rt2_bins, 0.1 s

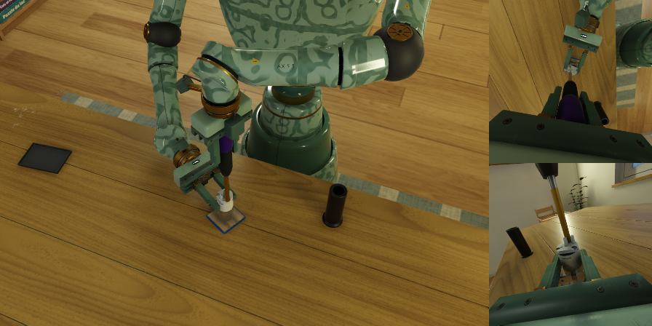R 471 -17 64, 49 86 -14, 87 -50 0, 35. L 482 -3 247, 0 -1 -100, -90 44 -1, 35. Base. Camera 1075 285 989, -60 -25 -76, -37 93 -1

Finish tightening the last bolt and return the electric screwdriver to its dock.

0 128 128 128 128 128 128 179 128 129 127 128 128 128 198 128 128 128
